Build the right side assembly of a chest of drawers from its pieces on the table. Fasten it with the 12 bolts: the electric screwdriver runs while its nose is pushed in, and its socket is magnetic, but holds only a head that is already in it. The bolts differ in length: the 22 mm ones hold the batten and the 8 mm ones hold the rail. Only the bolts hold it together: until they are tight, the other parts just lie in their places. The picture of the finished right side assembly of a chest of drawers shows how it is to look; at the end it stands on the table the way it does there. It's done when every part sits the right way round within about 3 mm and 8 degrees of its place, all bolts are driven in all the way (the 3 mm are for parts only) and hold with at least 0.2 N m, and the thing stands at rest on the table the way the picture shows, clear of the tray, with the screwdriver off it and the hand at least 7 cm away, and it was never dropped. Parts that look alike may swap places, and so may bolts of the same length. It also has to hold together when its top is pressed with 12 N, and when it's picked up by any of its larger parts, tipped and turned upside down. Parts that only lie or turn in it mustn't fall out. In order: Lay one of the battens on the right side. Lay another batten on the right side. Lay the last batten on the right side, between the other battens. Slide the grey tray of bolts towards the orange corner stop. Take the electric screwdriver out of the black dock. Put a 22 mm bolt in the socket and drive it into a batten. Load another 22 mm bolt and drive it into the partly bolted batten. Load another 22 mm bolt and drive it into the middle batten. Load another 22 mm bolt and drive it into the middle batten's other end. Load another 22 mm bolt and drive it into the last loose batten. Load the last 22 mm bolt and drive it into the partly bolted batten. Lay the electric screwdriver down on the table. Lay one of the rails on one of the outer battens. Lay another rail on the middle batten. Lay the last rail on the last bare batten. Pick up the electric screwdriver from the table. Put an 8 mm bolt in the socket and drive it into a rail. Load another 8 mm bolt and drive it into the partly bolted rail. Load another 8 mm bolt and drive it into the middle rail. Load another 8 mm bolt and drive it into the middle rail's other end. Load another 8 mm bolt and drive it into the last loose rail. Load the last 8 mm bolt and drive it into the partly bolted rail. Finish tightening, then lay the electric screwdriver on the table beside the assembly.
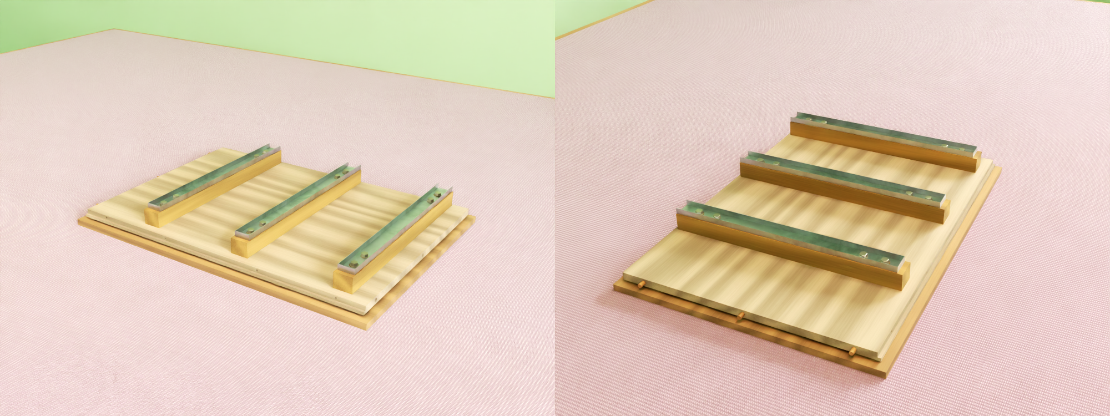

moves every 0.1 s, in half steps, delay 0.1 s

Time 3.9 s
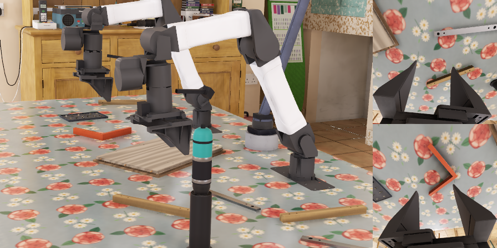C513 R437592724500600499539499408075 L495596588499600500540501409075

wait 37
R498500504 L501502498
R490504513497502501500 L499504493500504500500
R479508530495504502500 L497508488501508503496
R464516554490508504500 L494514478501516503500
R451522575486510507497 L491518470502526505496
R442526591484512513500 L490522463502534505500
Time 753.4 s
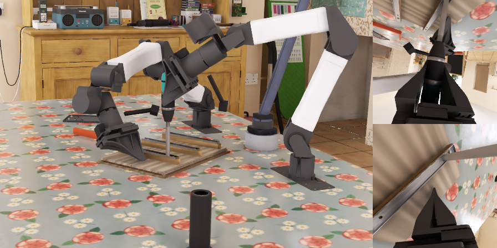C513 R471616635544578455543438435000 L486573639418551526469499405035

hold
hold
hold
hold
hold
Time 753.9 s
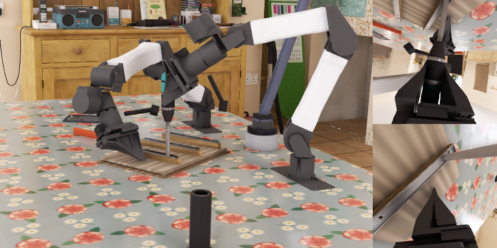C513 R471616635544578455543438435000 L486573639418551526469499405035

hold
hold
hold
hold
hold
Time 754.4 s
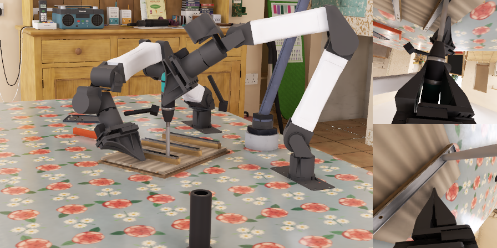C513 R471616635544578455543438435000 L486573639418551526469499405035

hold
hold
hold
hold
hold
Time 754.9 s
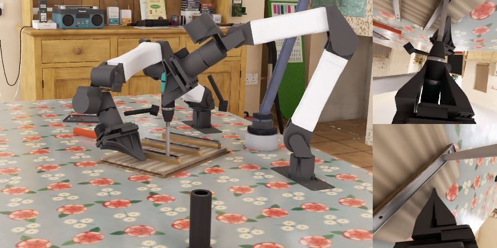C513 R471616635544578455543438435000 L486573639418551526469499405035

hold
hold
hold
hold
hold
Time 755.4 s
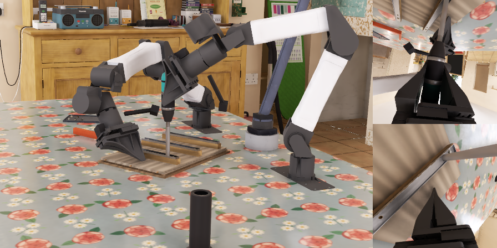C513 R471616635544578455543438435000 L486573639418551526469499405035

hold
hold
hold
hold
hold
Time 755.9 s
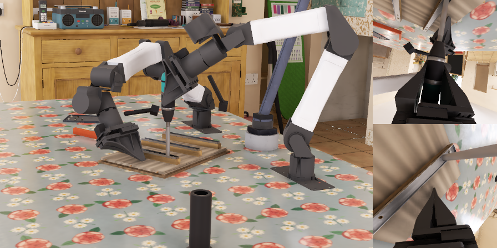C513 R471616635544578455543438435000 L486573639418551526469499405035

hold
hold
hold
hold
hold
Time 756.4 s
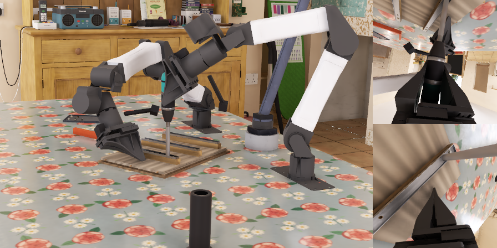C513 R471616635544578455543438435000 L486573639418551526469499405035

R482530512
R481534514511500515500
R478540517513500516500
R475542518516500520500
R472546519517502522500 L478468501
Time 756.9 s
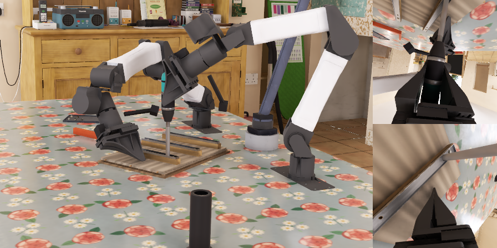C513 R471616635544577455543437435000 L486573639418551526469499405035

L478462501503498519500
L475456502505498519500
R472544521 L475452502505500524500
L472446503504500526500
L470440505505500528500
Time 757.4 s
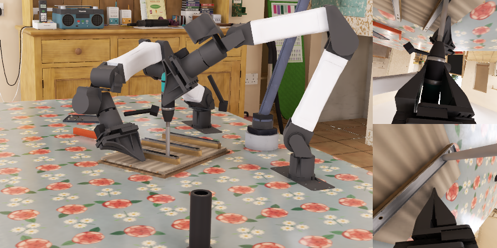C513 R471616635544577455543437435000 L486573639418551526469499405035

L467436506505500530500
L465432507506500531500
L465428507506500533500
L462426508507500535500
L462424508
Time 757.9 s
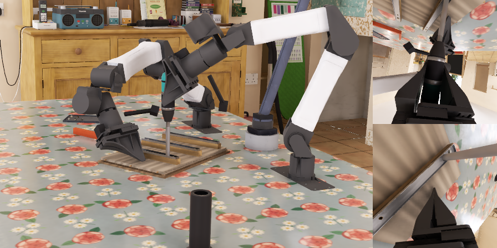C513 R471616635544577454543437435000 L486573639417550526469499405035

L460424507
hold
hold
hold
hold
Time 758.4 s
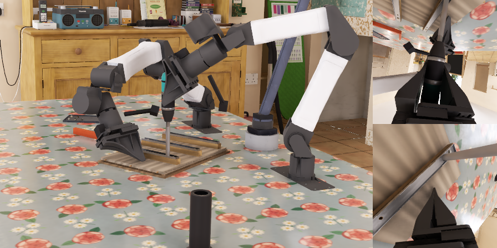C513 R471616635544577454543437435000 L486573639417550526469498405035

hold
hold
hold
hold
hold
